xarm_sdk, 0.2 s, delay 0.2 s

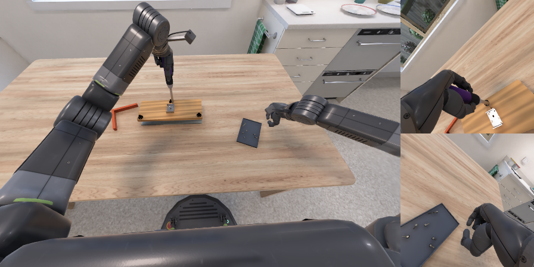R 469 -346 56, 0 1 -100, 99 -11 0, 1, tips 18 35 107, 18 59 107, 6 43 74, -10 40 66, -22 39 59. L 633 94 204, -8 8 -99, -100 0 8, 24, tips 15 -22 124, 24 -59 126, 6 -62 126, -10 -40 66, -22 -39 59. Base. Head -3 53. Camera 108 -6 556, 53 -3 -85, -6 -100 0
right.set_servo_cartesian([468.9, -345.6, 56.5, -180.0, -0.3, 83.6])
right.set_gripper_position(10)
right.move_thumb(17.7, 34.9, 106.7)
right.move_index(18.2, 59.1, 107.5)
right.move_middle(6.2, 43.1, 74.1)
right.move_ring(-10.0, 40.5, 65.6)
right.move_little(-21.6, 38.7, 59.3)
left.set_servo_cartesian([632.9, 93.7, 203.7, 175.6, 4.3, -90.5])
left.set_gripper_position(213)
left.move_thumb(14.8, -21.7, 124.3)
left.move_index(23.6, -59.4, 126.2)
left.move_middle(6.0, -62.0, 125.7)
left.move_ring(-10.1, -40.1, 66.1)
left.move_little(-21.6, -38.9, 58.7)
base.move(0.0, 0.0, 0.0)
head.move(-3.4, 52.8)

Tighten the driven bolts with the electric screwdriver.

right.set_servo_cartesian([469.0, -345.5, 56.4, -180.0, -0.3, 83.6])
right.set_gripper_position(5)
right.move_thumb(17.7, 35.0, 106.7)
right.move_index(18.2, 58.7, 108.1)
right.move_middle(6.1, 43.0, 74.2)
right.move_ring(-10.0, 40.6, 65.4)
right.move_little(-21.5, 38.6, 59.3)
left.set_servo_cartesian([632.3, 93.6, 201.6, 175.4, 4.3, -90.5])
left.set_gripper_position(66)
left.move_thumb(17.7, -49.1, 116.4)
left.move_index(21.7, -47.5, 120.4)
left.move_middle(6.0, -50.3, 119.9)
left.move_ring(-10.0, -40.1, 62.2)
left.move_little(-20.4, -39.9, 55.1)
base.move(-0.1, 0.0, 0.0)
